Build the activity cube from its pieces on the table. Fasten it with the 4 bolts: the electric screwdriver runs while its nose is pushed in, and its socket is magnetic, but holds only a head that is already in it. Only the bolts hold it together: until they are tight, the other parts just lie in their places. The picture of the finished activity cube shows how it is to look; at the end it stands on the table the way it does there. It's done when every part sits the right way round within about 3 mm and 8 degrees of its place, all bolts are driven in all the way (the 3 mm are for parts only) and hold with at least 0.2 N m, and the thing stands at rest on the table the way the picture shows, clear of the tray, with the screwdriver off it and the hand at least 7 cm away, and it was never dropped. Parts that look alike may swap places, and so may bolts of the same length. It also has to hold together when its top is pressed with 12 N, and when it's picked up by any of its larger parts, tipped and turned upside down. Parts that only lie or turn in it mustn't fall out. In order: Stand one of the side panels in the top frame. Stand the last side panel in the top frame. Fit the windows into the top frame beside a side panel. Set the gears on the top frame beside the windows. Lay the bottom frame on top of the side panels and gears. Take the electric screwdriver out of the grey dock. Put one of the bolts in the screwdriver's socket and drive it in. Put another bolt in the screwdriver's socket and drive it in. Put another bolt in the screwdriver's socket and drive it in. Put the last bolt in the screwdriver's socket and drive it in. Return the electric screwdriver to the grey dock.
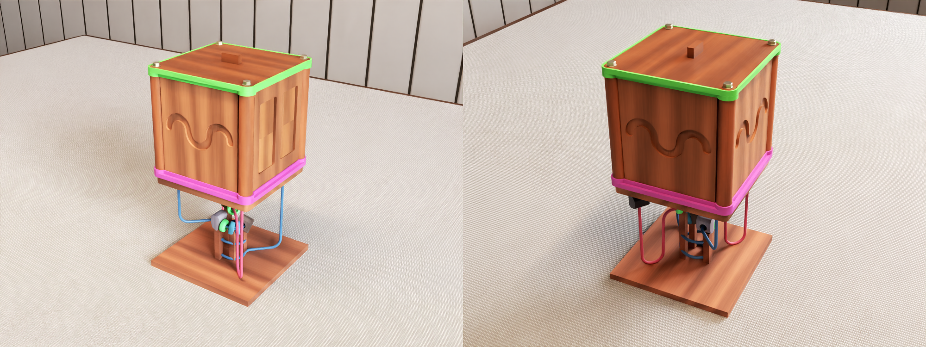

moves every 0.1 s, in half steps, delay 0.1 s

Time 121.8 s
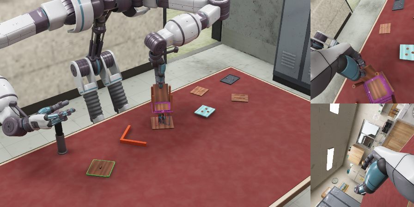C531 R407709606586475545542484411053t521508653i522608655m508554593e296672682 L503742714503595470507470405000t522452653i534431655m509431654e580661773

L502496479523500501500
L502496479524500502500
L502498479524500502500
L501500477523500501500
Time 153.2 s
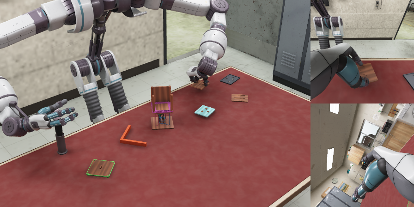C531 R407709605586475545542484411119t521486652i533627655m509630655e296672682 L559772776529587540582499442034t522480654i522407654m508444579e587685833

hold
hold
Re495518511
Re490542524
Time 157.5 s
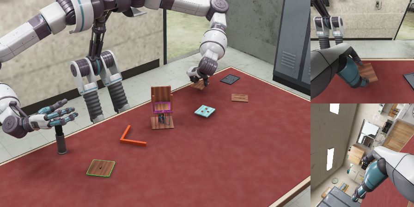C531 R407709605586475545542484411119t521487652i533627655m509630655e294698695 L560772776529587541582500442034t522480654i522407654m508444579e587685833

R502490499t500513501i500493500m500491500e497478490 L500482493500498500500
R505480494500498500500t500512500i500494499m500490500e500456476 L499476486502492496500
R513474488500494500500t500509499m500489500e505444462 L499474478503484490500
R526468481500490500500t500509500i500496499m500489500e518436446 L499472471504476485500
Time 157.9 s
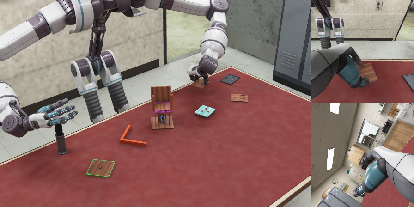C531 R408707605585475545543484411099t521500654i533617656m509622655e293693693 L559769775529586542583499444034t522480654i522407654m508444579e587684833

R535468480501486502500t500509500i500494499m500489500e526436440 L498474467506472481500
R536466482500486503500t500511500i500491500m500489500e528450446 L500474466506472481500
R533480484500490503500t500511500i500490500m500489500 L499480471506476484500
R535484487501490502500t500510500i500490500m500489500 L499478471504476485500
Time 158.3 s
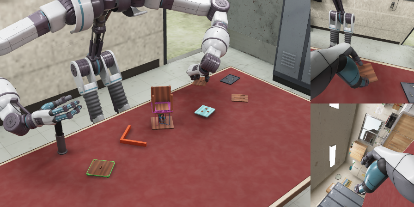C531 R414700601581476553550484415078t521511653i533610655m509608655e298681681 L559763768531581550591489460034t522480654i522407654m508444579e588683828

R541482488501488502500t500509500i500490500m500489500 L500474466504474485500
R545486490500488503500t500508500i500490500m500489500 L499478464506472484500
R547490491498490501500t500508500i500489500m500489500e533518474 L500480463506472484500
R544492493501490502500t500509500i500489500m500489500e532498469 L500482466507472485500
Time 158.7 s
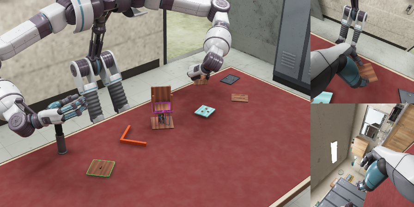C531 R422697599577476560558485420053t521522653i533597655m509594655e304687677 L559758762530575559595480478034t522480654i522407654m508444579e588683823

R544492496501492502500t500509500i500488500m500494500e531490468 L500482466507472485500
R545494497500492503500t500503500i500494500m500495500e529488469 L500482466507474485500
R546496499500492503500t500503500i500495500e531490468 L500480463507474485500
R547496501500490503500t500502499i500498499m500497499e534490468 L502478462507472485500
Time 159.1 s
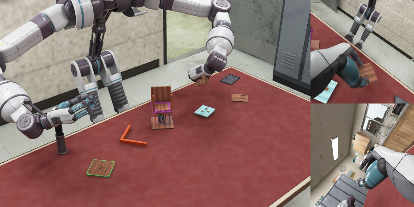C531 R431695598572477565564486424032t521532653i533584655m509584655e311687670 L558754755525569568595469496034t522480654i522407654m508444579e588681818

R550498501501490502500t500507499i500495499m500496499e537490469 L501478460506470484500
R553498501500492500500t500501500i500499500m500500499e538492468 L500478458508468484500
R553502501498492501500i500501500m500501500e539494469 L501478457508466484500
R554504503500490503500e541496471 L503478456508466484500
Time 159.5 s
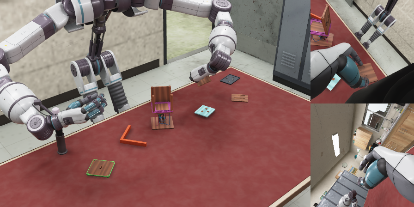C531 R442695598567477570569486429024t522536653i533580654m509580654e319685663 L558749747517562577590458514034t522480654i522407654m508444579e588680812

R555502505500490503500e542496472 L505476455508468484500
R555506508500492503500e540498474 L503480456509466486500
R555502508501492502500e541498475 L502478454509466486500
R553504509501492502500e542498477 L501478457511466487500
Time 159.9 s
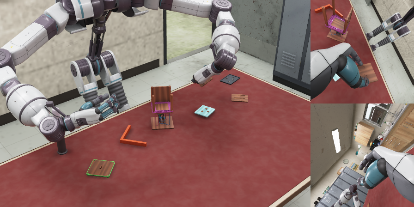C531 R453696599563478575574487434028t521534653i533582654m509582654e328685657 L558744737504555583578447532034t522480654i522407654m508444579e588678806

R554504510498492501500 L503476456511466487500
R554508510498492501500 L503478456511466487500
R554508510501492502500e542498477 L501478457511466487500
R553508511501492502500 L501478457511466487500e499484478
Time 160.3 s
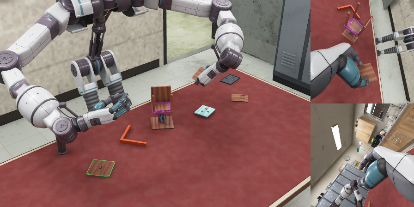C531 R464697601558478579578487439028t521534653i533582654m509582654e337686652 L557739728487549586563437545034t522480654i522407654m508444579e587676801

R553508511498492501500e543498481 L503478456512466489500
R554506513498492501500 L503476456512466489500
R552512514500494503500e543502484 L502484459512466489500
R552508514501494502500 L504478458512466489500
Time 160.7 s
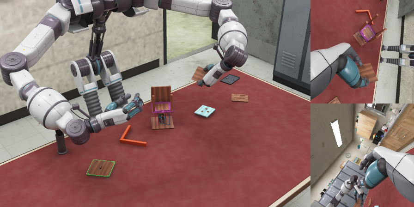C531 R475699604553479582582488444028t521534653i533582654m509582654e347686647 L557734719469543585545428553034t522480654i522407654m508444579e587673796

R552506514500494500500e547494483 L504478458513464491500
R550514515500494500500e549490482 L502484459514464492500
R552508514500494500500e549486482 L502480459513464493500
R552510517500492503500e551486485 L502478459513466493500
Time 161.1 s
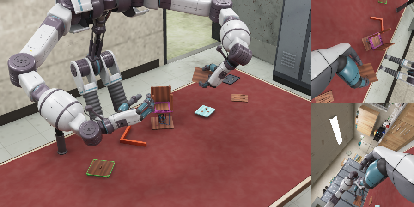C531 R488701607548478585585488448028t521534653i533582654m509582654e359684643 L557729708449537577523419554034t522480654i522407654m508444579e586670791

R550512518500492503500e551486485 L501480460513466493500
R550510518500494500500e552486487 L500478458513464493500
R550514518500494500500e553488489 L501482460515464494500
R550508518498494501500e555486490 L502478459514464495500
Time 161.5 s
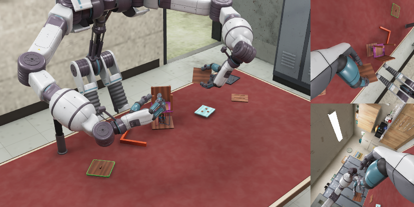C531 R497703610545479587587489453028t521534653i533582654m509582654e367682641 L556725700434533567508414550034t522480654i522407654m508444579e585669789

R550512518500494503500e555486490 L502482459514466495500
R551514520501494502500e557486491 L502482459515466497500
R551516520501494502500e560488494 L501482460515464497500
R551512520498494501500e559486497 L502480462515464497500
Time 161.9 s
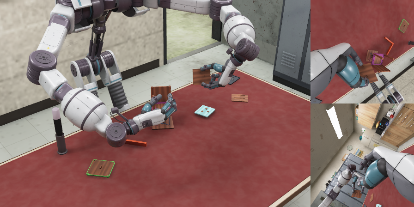C531 R507706614541479589590490457028t521534653i533582654m509582654e379680638 L556721690420529552493409540034t522480654i522407654m508444579e585666786

R550510521498494501500e560486498 L502478462514464499500
R549516524500494500500e560492498 L500484463514464499500
R550512521500494500500 L499482461514466499500
R549512524501494502500 L499484461517466500500e499484491
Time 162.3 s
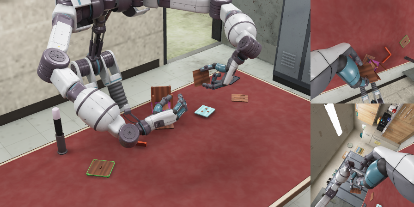C531 R518709618537479591591490461028t521534653i533582654m509582654e392677638 L555717681409525532483405527034t522480654i522407654m508444579e584663785

R548510522501494502500 L499482461516464501500
R548512525498494501500 L498484462516464501500
R549512524498496501500 L499486464517466503500
R548512525500496500500 L499486464515466504500
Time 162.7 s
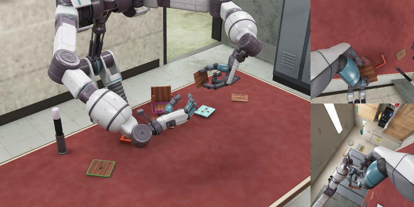C531 R528711623532479592593491465028t521534653i533582654m509582654e403679639 L555713672403523511478403510034t522480654i522407654m508444579e584661783

R546514526500494500500 L500488466515464504500
R545512529e551500513 L498488467516464506500e498486497
R543510528501498502500 L498488467516468506500
R534506527e535494507 L499488471514472505500
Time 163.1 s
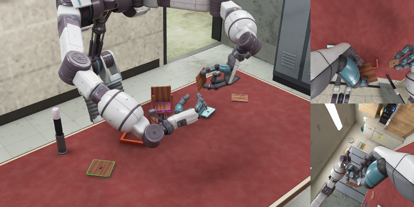C531 R538714629529479594595491469028t521534653i533582654m509582654e414682641 L554710664403520489481402493034t522480654i522407654m508444579e584659782

R525510524 L496498478511478505500
R516500516 L498500480506488501500
R507500510 L497504482
R501500504
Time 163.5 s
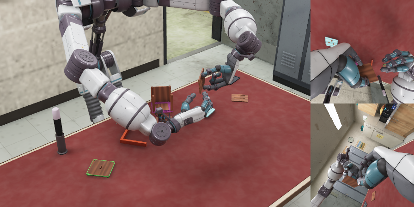C531 R544715633529479594595492469028t521534653i533582654m509582654e419681642 L554709658405519475486403482034t522480654i522407654m508444579e583658780

L499502496
hold
hold
hold
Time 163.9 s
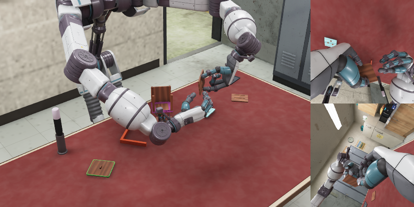C531 R544715634529479593595492469028t521534653i533582654m509582654e418681642 L554710656405519475485403482034t522480654i522407654m508444579e582658779

hold
R500500500
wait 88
R500500503
R500498507
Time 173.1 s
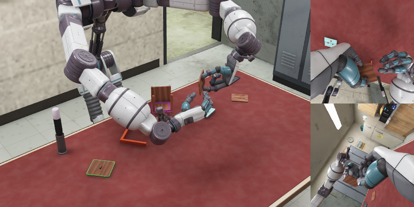C531 R544715634529479593595492469028t521534653i533582654m509582654e418681642 L554710656405519475485403482034t522480654i522407654m508444579e582658779

R502494516499502498500
R501492526499506498500
R501492536498508501500
R502490543498506501500
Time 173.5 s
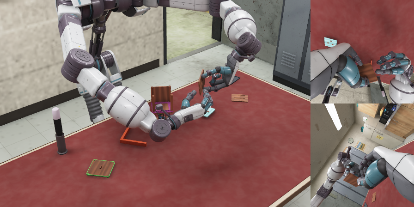C531 R545714638531480593594491466028t521534653i533582654m509582654e415680641 L554710656405519475485403482034t522480654i522407654m508444579e582658779

R504488539
R506490533
R507494520
R507498513
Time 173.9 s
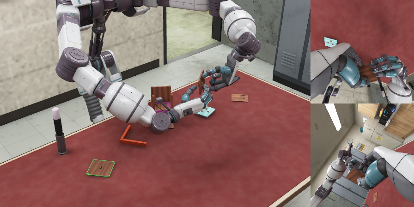C531 R546712646533480592593491465028t521534653i533582654m509582654e410677640 L554710656405519475485403482034t522480654i522407654m508444579e582658779

hold
hold
R498498501
hold
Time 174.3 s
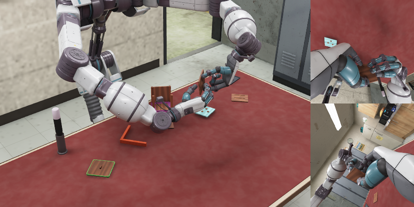C531 R546712647533480592593491465028t521534653i533582654m509582654e410677640 L554710656405519475485403482034t522480654i522407654m508444579e582658779

R500500500
Rt500503500i500499500m500498500
Rt500505500i500496500m500496500
Rt500505500m500496500
Rt500505500i500496500m500496500
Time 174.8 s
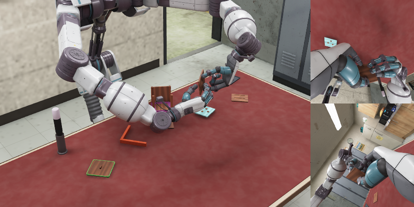C531 R546712647533480592593491465023t521537653i533580654m509580654e410677640 L554710656405519475485403482034t522480654i522407654m508444579e582658779

Rt500504500i500496500m500496500
Rt500504500i500496500m500496500
Rt500504500i500496500m500496500
Rt500504500i500496500m500496500
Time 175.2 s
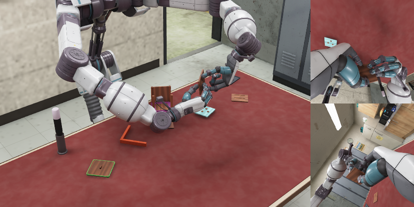C531 R546712647533480592593491465013t522542653i533575654m509575654e410677640 L554710656405519475485403482034t522480654i522407654m508444579e582658779

Rt500504500i500496500m500496500
Rt500504500i500496500m500495500
Rt500505500i500495500m500495500
Rt499500500i500495500m500495500
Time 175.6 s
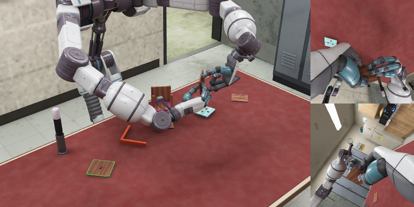C531 R546712647533480592593491465004t522546654i533571655m509570655e410677640 L554710656405519475485403482034t522480654i522407654m508444579e582658779

Ri500495500m500501500
Rt500509497i499498499m500497498
Rt502520493i499495497m499494496
Rt503528489i498491495m499489494
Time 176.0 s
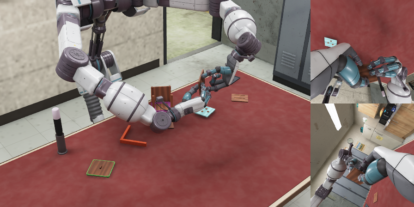C531 R546712647533480592593491465002t521546653i533568655m509569654e410677640 L554710656405519475485403482034t522480654i522407654m508444579e582658779

Ri498489495m499488494
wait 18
Rt503525490
hold
hold
Ri497488495
hold
hold
Rt504524490
hold
hold
hold
hold
hold
Rt504524491
hold
hold
hold
hold
hold
hold
hold
hold
hold
hold
hold
hold
Rm499488494
hold
hold
hold
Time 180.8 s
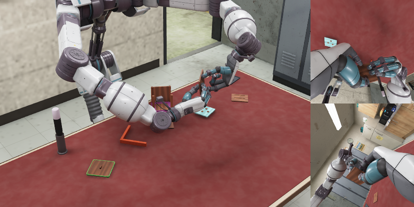C531 R546712647533480592593491465000t522548653i533569654m509568654e410677640 L554710656405519475485403482034t522480654i522407654m508444579e582658779

hold
hold
hold
Ri498489496m498487494
hold
hold
hold
hold
hold
hold
hold
hold
hold
hold
hold
hold
hold
Rt503524491
hold
hold
hold
hold
Rm498487493
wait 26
Rt503524491
hold
hold
hold
hold
hold
hold
Lt500489498i502510498
Lt500497499i501502500m500501504
Lt499507500i500490500m500500507
Lt499512500i499485500m500503511
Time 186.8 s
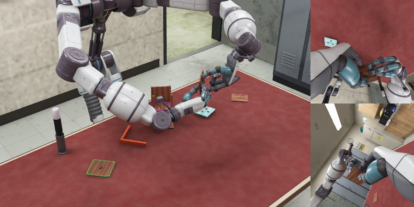C531 R546712647533480592593491465000t521548653i533569654m508568654e410677640 L554710656405519475485403482034t522480653i522407655m508445581e582658779

Lt499514500i499485500m500501510
Lt499512500i500492500m500500507
Ri499488495 Lt500504500i500498500
Lt500500499
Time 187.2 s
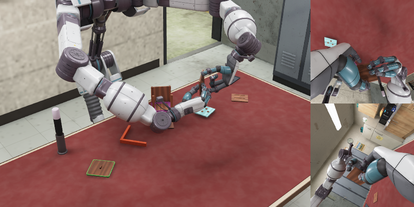C531 R546712647533480592593491465000t521548653i533569654m508568654e410677640 L554710656405519475485403482055t521494653i521392655m508446592e582658779

Lt500497500
Ri498489496
L503498500
L507498503
L516496506
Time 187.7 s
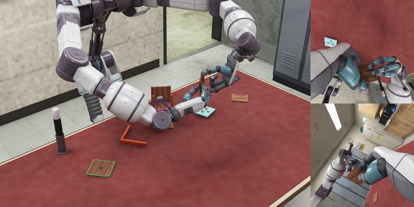C531 R546712647533480592593491465000t522548653i534569654m508568654e410677640 L554709656405519475485403482053t521492653i521392655m508446593e582658779

L531494509
R500498500500502500500 L547492513t500502500i500498500
R497492500501502502500 L560490518
R492486496501504504500 L563492526497502500500e503494508
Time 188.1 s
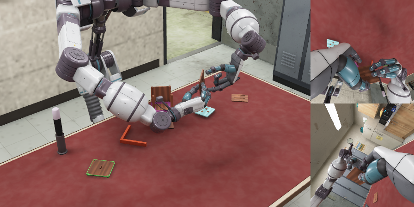C531 R546712647534480592593491464000t522548653i534569654m508568654e410677640 L560708658405519475485403482053t521492653i521391655m508446593e583658780

R488482494499510508500 L555498532492508496500
R483480490496518515500 L545506535487514492500
R475476486495524521500 L537512535483516490500
R469468481495526523500 L536512536481518491500
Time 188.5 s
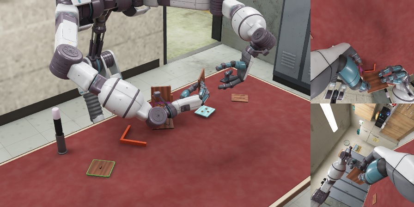C531 R544709646541483589591497458000t522548653i534569654m508568654e402672638 L572708664404520479482402488056t521494653i521390655m508446593e584658782

R464468481496528525500 L531514537481518491500
R466470483496528525500 L531516537481518491500e511504532
R466470483494528526500m500488494 L532516538480516490500
R466470483494528526500 L531516539480516490500
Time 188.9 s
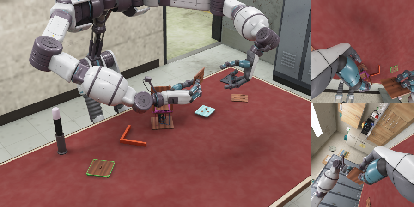C531 R538703641561494579579511440000t522548653i534569654m508568654e383662636 L579711672404524488475403505056t521494653i521390655m508446593e586660788

R467464482496528525500i497488495 L531514539480518490500
R466470483496526525500 L529518541483518490500
R466472483496526525500 L528522539483518490500
R466472483494528526500 L528520539481518491500e505504534
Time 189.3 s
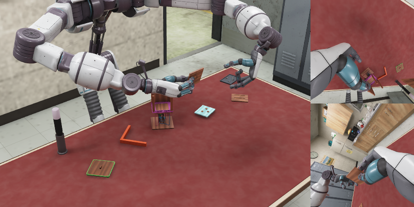C531 R532697637575509565562523425000t522548653i534568654m510568654e368653638 L586715681405530497470407522056t521494653i521390655m508446593e588662796

R467472485494528526500 L529520541481516491500
R467470485494528526500 L528518542481516491500
R465472486496528525500 L526522543483516490500
R468472486496526525500 L526520540482518488500
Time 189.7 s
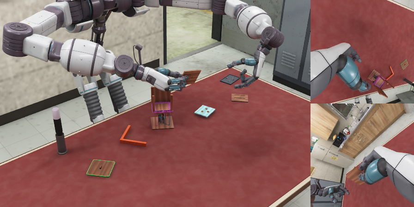C531 R524692633584525548540530414000t522548653i534568654m510568654e357648640 L592719689407536504468413538056t521494653i521390655m508446593e589663803

R468474486496526525500 L529520541480518490500
R469474488494528526500 L526524540481518491500
R471476487494528526500 L528522542481516491500
R472476488494528526500 L525522541481516491500e503506535
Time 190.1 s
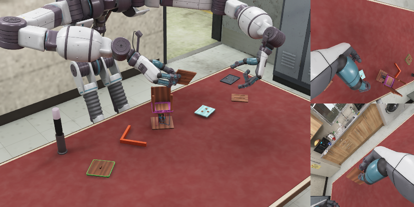C531 R517687629586542530516533407000t522548653i534568654m510568654e353641642 L598724698411544511468422554056t521494653i521390655m508446593e590667811

R469480491497528527500 L526522543481518491500
R470480492497528527500 L525522541483518490500
R471482494495526528500 L528524542483516490500
R470484497495528528500 L525524541481516491500
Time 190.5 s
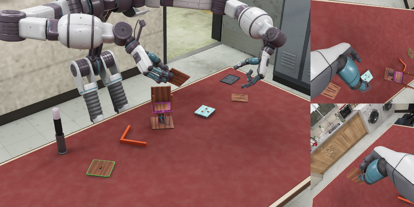C531 R509683626581558511491531405000t522548653i534568654m510568654e354634643 L604729707416552515471433568056t521494653i521390655m508446593e590668818

R471488501494528526500 L526524543481518491500
R469496512498528524500 L525524541480518490500
R461512528506528523500e531466502 L523526542481518491500
R457524543513528518500 L523526542481516491500e497508530
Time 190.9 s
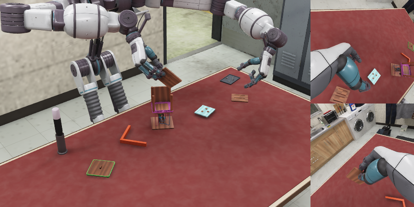C531 R501681626570571494467525409000t522548653i534568654m510568654e360626643 L610735716422560518476445580056t521494653i521390655m508446593e590672824

R456536559518528514500 L523526542481516491500
R457542570521528512500 L525522541482516488500
R454558577524530512500 L522536544483518490500
R460554578524530512500 L524530540481518491500
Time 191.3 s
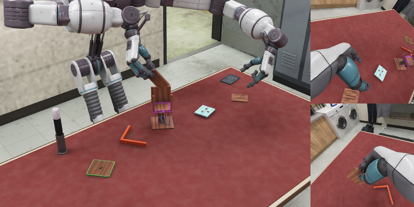C531 R491688638561579489446531421000t522548653i534568654m510568654e364622643 L615740725428568518483458589056t521494653i521390655m508446593e589674831

R465556582524528512500e537502493 L525528541481518491500
R466560583525528511500 L523530542483518490500e496510522
R469562584525528511500 L520532542483518490500
R474558583524528510500 L522522538481516491500
